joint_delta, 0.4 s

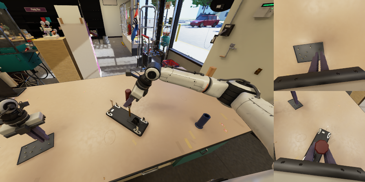R joints 75 38 -75 100 81 -68 -1, 530 -57 171, 24 44 -87, 87 -49 0, 30. L joints 56 55 -59 75 -107 90 36, 494 423 44, -5 -1 -100, 35 -94 -1, 8. Torso joints 353. Base. Head -14 40. Camera 153 -21 572, 75 -19 -64, -25 -97 0

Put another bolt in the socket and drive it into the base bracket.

R500501501501501500500470 L496500499501498493500501 B500500500
